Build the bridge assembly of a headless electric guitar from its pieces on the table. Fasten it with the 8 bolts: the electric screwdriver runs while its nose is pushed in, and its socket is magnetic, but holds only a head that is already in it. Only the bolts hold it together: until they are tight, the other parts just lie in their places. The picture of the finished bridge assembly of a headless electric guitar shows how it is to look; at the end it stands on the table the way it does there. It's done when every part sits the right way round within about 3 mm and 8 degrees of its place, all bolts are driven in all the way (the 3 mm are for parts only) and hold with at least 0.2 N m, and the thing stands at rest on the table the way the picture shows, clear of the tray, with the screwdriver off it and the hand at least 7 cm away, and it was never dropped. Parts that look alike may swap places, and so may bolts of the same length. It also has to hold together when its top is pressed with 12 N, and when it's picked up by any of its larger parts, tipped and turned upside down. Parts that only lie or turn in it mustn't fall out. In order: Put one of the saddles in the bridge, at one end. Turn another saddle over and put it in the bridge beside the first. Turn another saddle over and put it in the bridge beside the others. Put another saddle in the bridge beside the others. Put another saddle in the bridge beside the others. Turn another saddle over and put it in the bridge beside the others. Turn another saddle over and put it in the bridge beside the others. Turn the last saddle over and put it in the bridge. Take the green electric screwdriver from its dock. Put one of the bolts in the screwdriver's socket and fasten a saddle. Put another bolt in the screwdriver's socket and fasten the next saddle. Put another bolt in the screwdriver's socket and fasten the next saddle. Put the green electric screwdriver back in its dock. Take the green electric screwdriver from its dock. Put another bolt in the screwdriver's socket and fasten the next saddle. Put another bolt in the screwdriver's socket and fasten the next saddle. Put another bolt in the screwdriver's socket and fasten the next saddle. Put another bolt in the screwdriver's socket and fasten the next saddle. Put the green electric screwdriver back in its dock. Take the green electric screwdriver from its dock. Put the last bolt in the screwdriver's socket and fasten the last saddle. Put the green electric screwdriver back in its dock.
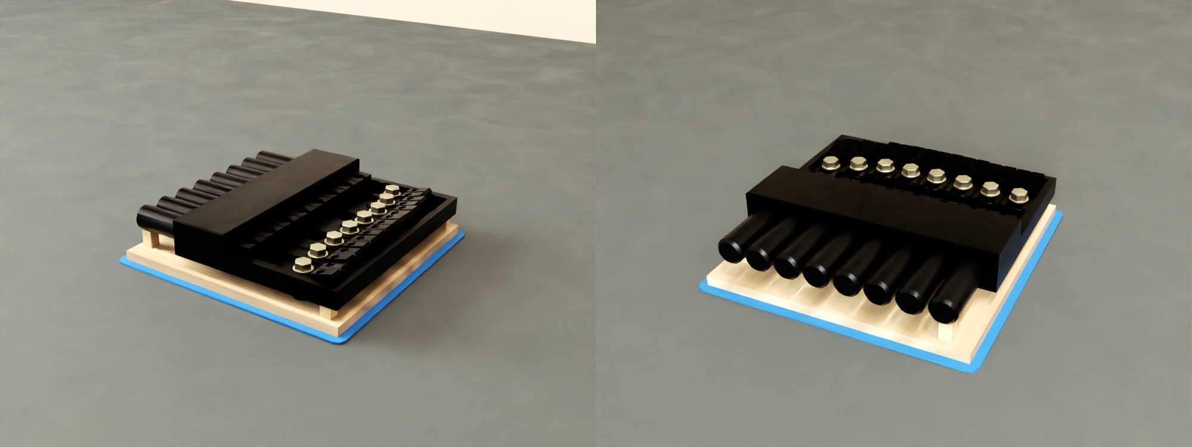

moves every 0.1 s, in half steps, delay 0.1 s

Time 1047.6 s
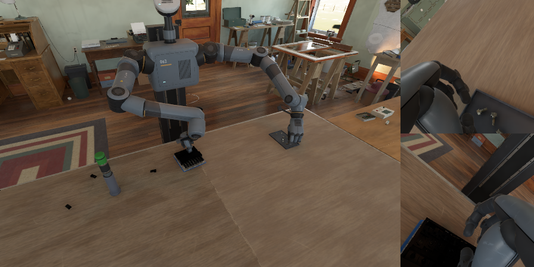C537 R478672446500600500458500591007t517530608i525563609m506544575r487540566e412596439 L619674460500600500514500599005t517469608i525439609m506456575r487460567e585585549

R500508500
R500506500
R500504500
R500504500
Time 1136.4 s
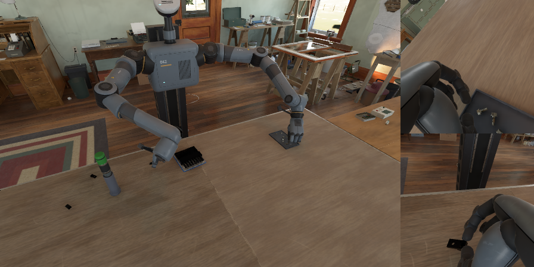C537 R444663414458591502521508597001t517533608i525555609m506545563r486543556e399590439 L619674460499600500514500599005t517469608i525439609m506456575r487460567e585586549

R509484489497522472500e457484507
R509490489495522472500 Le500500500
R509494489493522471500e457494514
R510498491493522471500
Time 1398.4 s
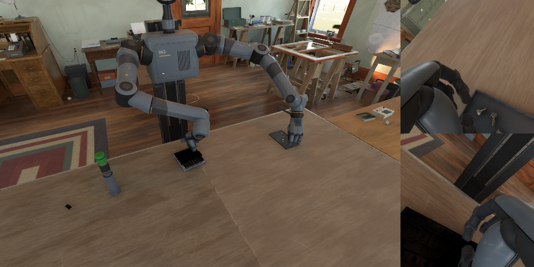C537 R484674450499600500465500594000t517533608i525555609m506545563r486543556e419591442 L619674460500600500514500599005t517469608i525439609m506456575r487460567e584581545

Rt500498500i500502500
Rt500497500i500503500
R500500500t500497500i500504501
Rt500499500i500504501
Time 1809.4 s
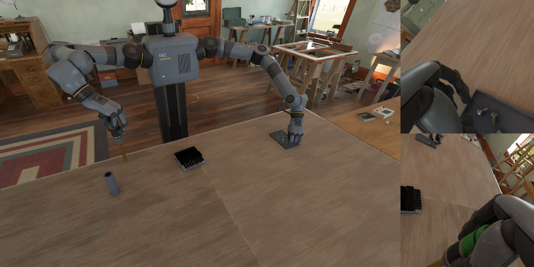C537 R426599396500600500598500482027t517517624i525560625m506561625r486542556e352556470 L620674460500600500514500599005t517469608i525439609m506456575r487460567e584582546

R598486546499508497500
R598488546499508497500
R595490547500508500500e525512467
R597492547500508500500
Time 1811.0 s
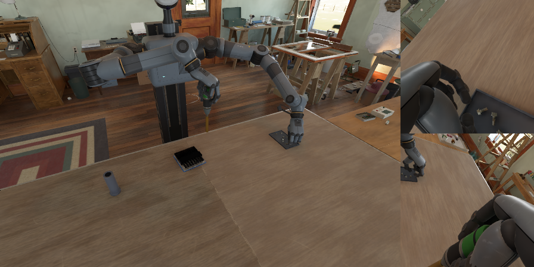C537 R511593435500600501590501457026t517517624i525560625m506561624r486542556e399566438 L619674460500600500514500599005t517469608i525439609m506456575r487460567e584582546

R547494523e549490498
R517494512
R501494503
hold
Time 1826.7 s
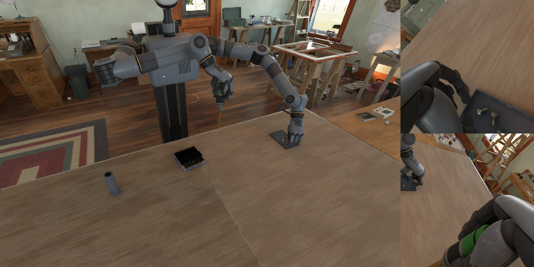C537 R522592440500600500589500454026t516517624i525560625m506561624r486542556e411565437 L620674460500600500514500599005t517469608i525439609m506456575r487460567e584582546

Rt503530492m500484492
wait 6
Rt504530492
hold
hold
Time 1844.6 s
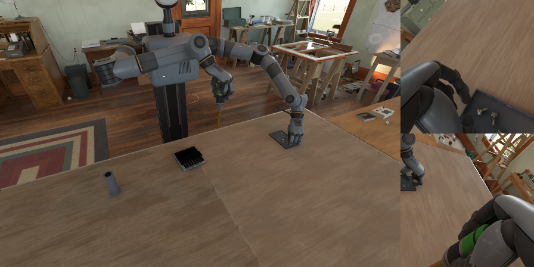C537 R522592440500600500589500454026t517518624i525560625m506561624r486542556e411565437 L620674460500600500514500599005t517469608i525439609m506456575r487460567e584582546

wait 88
Rt503530492
hold
hold
hold
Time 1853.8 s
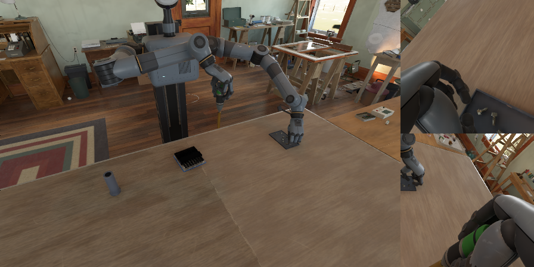C537 R522592440500600500589500454026t517518624i525560625m506561624r486542556e411565437 L620674460500600500514500599005t517469608i525439609m506456575r487460567e584582546

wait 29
Ri499488496
hold
hold
hold
hold
hold
hold
hold
hold
hold
hold
L495502502500498500500
L492504503500496500500
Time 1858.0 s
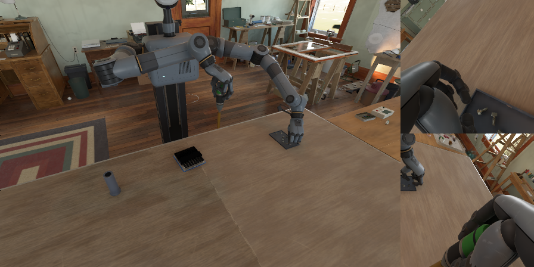C537 R522592440500600500589500454026t517518624i525560625m506561624r486542556e411565437 L620674460500600500514500599005t517469608i525439609m506456575r487460567e584582546

L492504503500494500500
L492504503500494500500
L490506502500494500500
L490506502
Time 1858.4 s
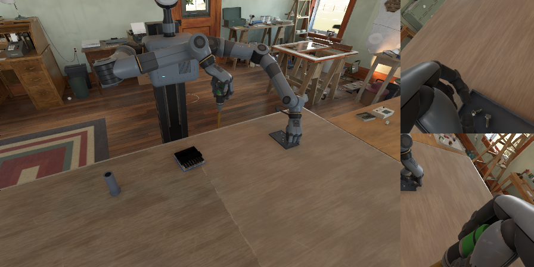C537 R522592440500600500589500454026t517518624i525560625m506561624r486542556e411565437 L618675460499600500509500600005t517469608i525439609m506456575r487460567e584581547

L491506500498496499500
L493506501498494499500
L493506501500496500500
L497506501
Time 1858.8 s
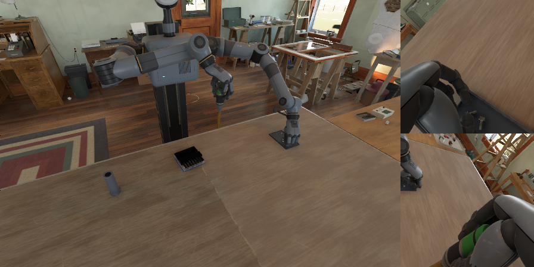C537 R522592440500600500589500454026t517518624i525560625m506561624r486542556e411565437 L616677460499600500506500600005t517469608i525439609m506456575r487460567e585580548

L500508500
L500508500
L499506502
L499504502
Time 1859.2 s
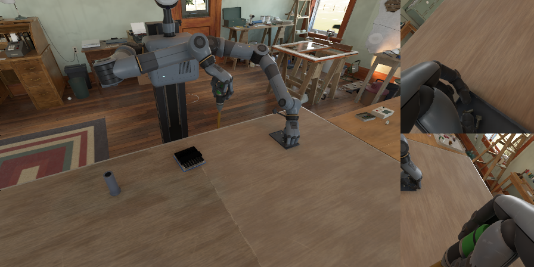C537 R522592440500600500589500454026t517518624i525560625m506561624r486542556e411565437 L616678460499600500506500600005t517469608i525439609m506456575r487460567e584581547

hold
L500502500
L500504500
hold
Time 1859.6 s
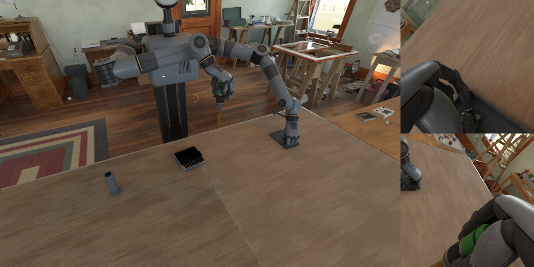C537 R522592440500600500589500454026t517518624i525560625m506561624r486542556e411565437 L616679460499600500506500600005t517469608i525439609m506456575r487460567e584582547

L500500500
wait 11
L499500502t500496500i500504500
Lt500495500
Lt500495500i499505500
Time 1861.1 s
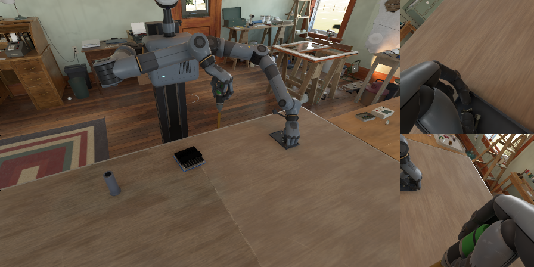C537 R522592440500600500589500454026t517518624i525560625m506561624r486542556e411565437 L616679460499600500506500600002t517467608i525441609m506456575r487460567e584582547

L500494500i499505500
Lt500497500i499505500
L500502500i499505500
L497504501t500497500
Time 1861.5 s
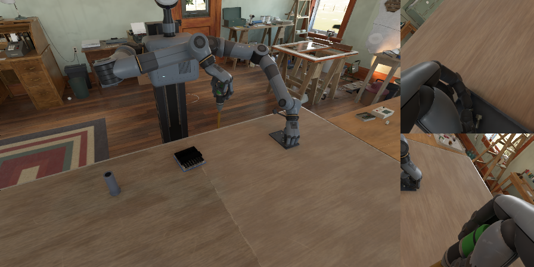C537 R522592440500600500589500454026t517518624i525560625m506561624r486542556e411565437 L616679460499600500506500600000t517463608i524447609m506456575r487460567e584581547

Lt500499499i500502499
Lt501497498i500503497m500500498r500500498
L500500500t501496498i500504497m500500497r500500497
Lt501495498i499505497
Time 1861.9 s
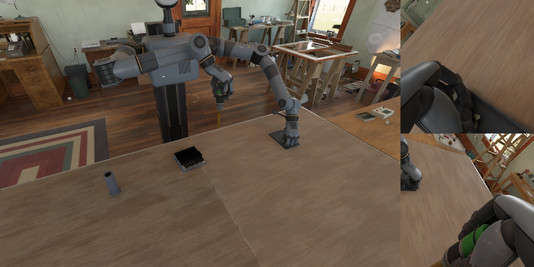C537 R522592440500600500589500454026t517518624i525560625m506561624r486542556e411565437 L616679460499600500506500600000t517461607i524448609m506456574r487460566e584582547

Lt501497499i500504498m500500497r500500497
Lm500500497r500500497
Lm500500497
Lr500499498
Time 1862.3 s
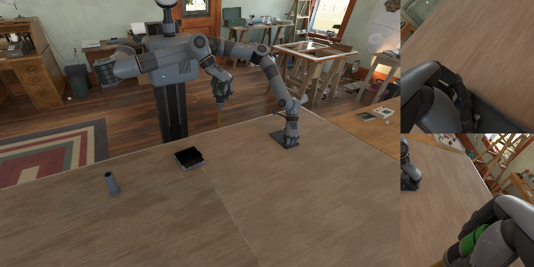C537 R522592440500600500589500454026t517518624i525560625m506561624r486542556e411565437 L616679460499600500506500600000t517461607i524449609m506456570r487459562e584582547

hold
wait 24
Rt502530492
hold
hold
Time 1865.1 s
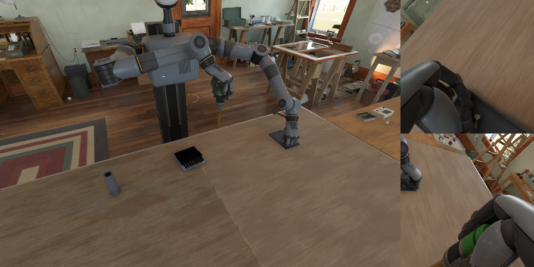C537 R522592440500600500589500454026t517518624i525560625m506561624r486542556e411565437 L616679460499600500506500600000t517461607i524449609m506456569r487458561e584582547

hold
hold
hold
hold
hold
hold
hold
hold
hold
Rt503530492
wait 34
Rt504530492
hold
hold
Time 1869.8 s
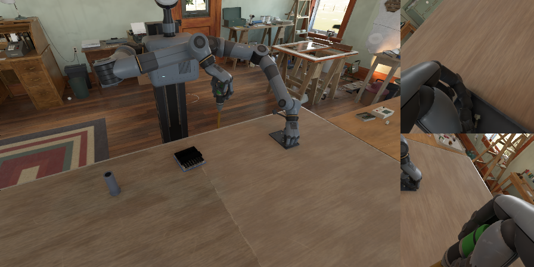C537 R522592440500600500589500454026t517518624i525560625m506561624r486542556e411565437 L616679460499600500506500600000t517461607i524449609m506456569r487458561e584582547

Rt502530492
hold
hold
Lt502497499
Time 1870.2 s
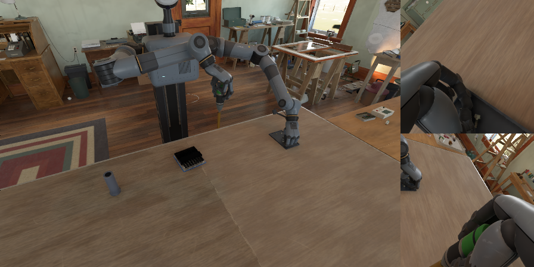C537 R522592440500600500589500454026t517518624i525560625m506561624r486542556e411565437 L616679460499600500506500600000t517461607i524449609m506456569r487458561e584582547

hold
hold
hold
hold
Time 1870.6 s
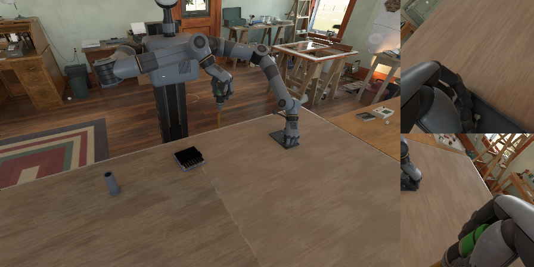C537 R522592440500600500589500454026t517518624i525560625m506561624r486542556e411565437 L616679460499600500506500600000t517461607i524449609m506456569r487458561e584582547

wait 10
Rt501529492
R499498502500498500500
R497498501500486500500 L500496500
R497498501501474498500 L500490500
R496496498501468498500 L500484500
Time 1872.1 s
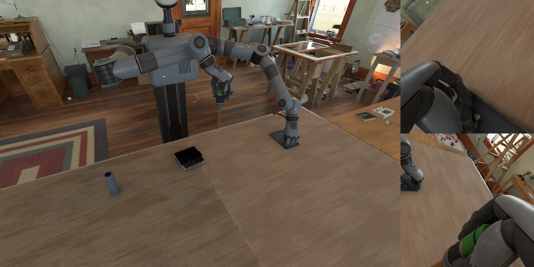C537 R522592440500600500590500457026t516518624i525560625m506561624r486542556e410565437 L616679460499600500506500600000t517461607i524449609m506456569r487458561e584582547

R496496498501466498500 L500482500t501497499
R496498500503466499500t503529492 L500478500
R497498501503466499500 L497474503
R497496501501466498500 L478476510496500494500
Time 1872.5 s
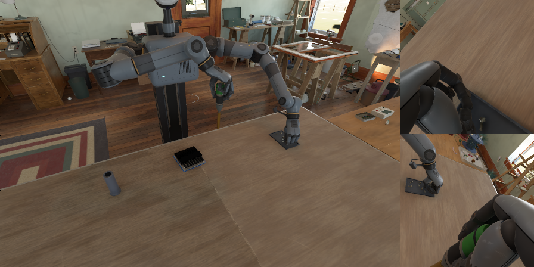C537 R521592440501600501598499481026t516518623i525560625m506561624r486542556e408567437 L616675460500600500506500600000t517461607i524449609m506456569r487458561e585579548

R497496501501468498500 L460482515493498486500
R497496503502478501500 L460486515491498485500
R497496501500488500500 L465490509492500492500
R500498500500492500500 L472496505493500495500
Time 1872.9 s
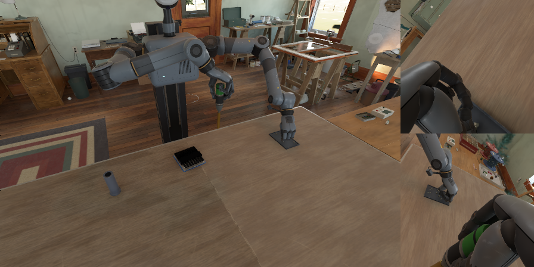C537 R521592440501600503600499503026t516518623i525560625m506561624r486542556e408569437 L610671463507600496505503600000t517461607i524449609m506456569r487458561e585571554

R502500501500492500500 L472496505493500495500
R501498503500492500500 L464498506495502496500
R498496504500492500500 L470496509494500493500
R497496503500492500500 L473494506494500493500
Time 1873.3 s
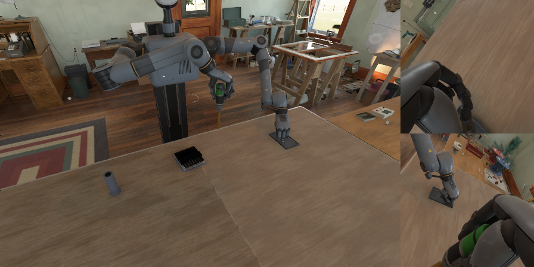C537 R521592440501600503600498509026t516518623i525560625m506561624r486542556e409569437 L604671464511599493506507600000t517461607i524449609m506456569r487458561e585573560

R497496501500492500500 L475494507494500493500
R500498500499488502500 L463490505491500490500
R500498500499482502500 L445488511489500484500
R499496502500480500500 L437484514487498481500
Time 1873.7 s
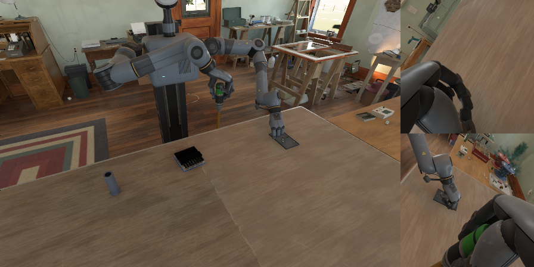C537 R520592441501600503599499516026t516518623i525560625m506561624r486542556e410570437 L597669465517598488506511599000t517461607i524449609m506456569r487458561e583580569

R497496503500476500500e509498500 L426480513486498478500e471556560
R497498503500472500500 L411478513483498475500
R499498502500468500500 L399478510478500471500
R499498502500466500500t503529492 L399478510479498469500e445586546
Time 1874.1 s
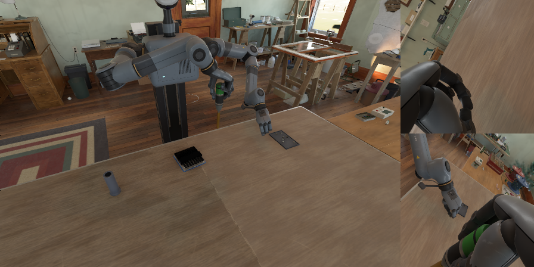C537 R520592441500600503594499534026t516518623i525560625m506561624r486542556e412570437 L582665467532592479508520598000t517461607i524449609m506456569r487458561e577592582

R499498502500466500500 L404478505479498469500
R497498501500468500500 L402478498479498469500e443580516
R497498501500468500500i500487495 L402478494479498469500
R497496501500466500500 L403478488479500469500
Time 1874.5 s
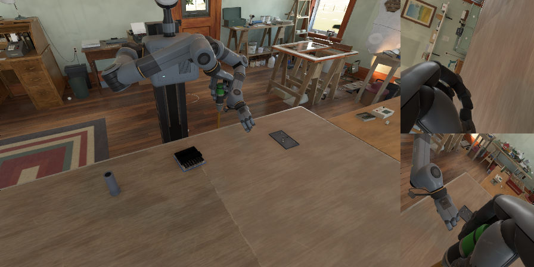C537 R520592442500600503583499556026t517518623i525560625m506561624r486542556e417571437 L562660468552578466512533594000t517461607i524449609m506456569r487458561e565609590

R499498502500474500500 L403480483481500470500e448572479
R499498502500488500500 L405478478481500470500
L412478472479500469500
R500496500 L414478466480500467500
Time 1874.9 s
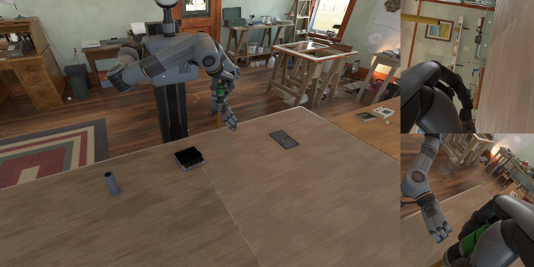C537 R519592442499600503571498570026t516518623i525560625m506561624r486542556e422571438 L542656464568559456520543588000t517461607i524449609m506456569r487458561e553625586

R500496500t504530492 L418478464481498468500e461550439
L421478461481498470500
L423480457481500470500
Rt503530492 L423478453481500470500
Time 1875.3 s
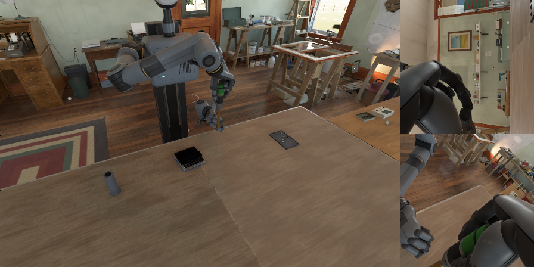C537 R519592441499600503571499570026t517518624i525560625m506561624r486542556e422571438 L525650456580534450530550582000t517461607i524449609m506456569r487458561e544636574

L431480454484500473500
Rt502530492 L447484461487500479500
L482490466491500485500
L524494467
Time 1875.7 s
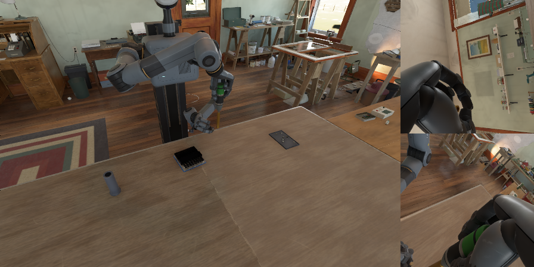C537 R519592441499600503572499570026t517518624i525560625m506561624r486542556e422571438 L511646446585511448539552575000t517461607i524449609m506456569r487458561e536642559

L542496470
L536498479i500504497
L520498489t501498499
L508498497
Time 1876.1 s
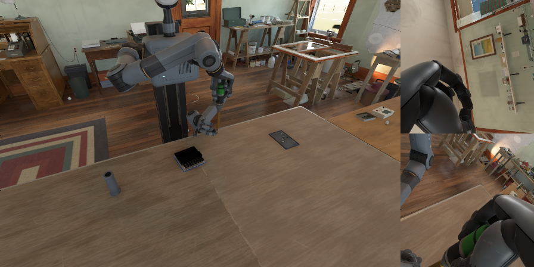C537 R519592441499600503572499570026t517518624i525560625m506561624r486542556e422571438 L517645440585507448541553574000t517461607i524449609m506456569r487458561e538641555

hold
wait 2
L500500500
hold
hold
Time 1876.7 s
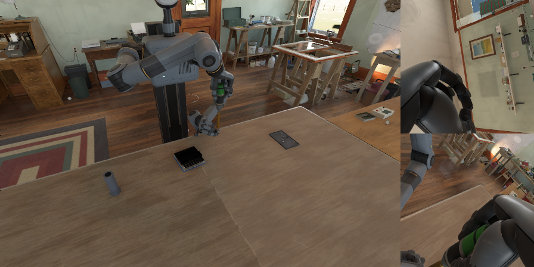C537 R519592441499600503572499570026t517518624i525560625m506561624r486542556e422571438 L518645439585507448541552574000t517461607i524449609m506456569r487458561e539641555

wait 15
Rt502529492
hold
hold
hold
hold
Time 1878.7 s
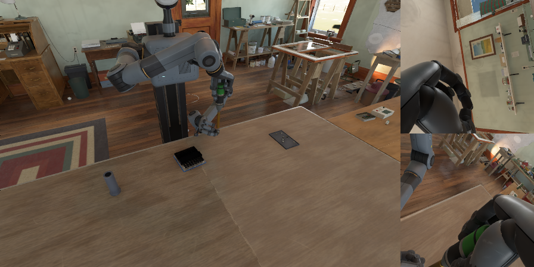C537 R519592441499600503572499570026t517518623i525560625m506561624r486542556e422571438 L518645439585507448541553574000t517461607i524449609m506456569r487458561e539641555

Ri500488496
Ri500488496
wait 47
Lt500498500
hold
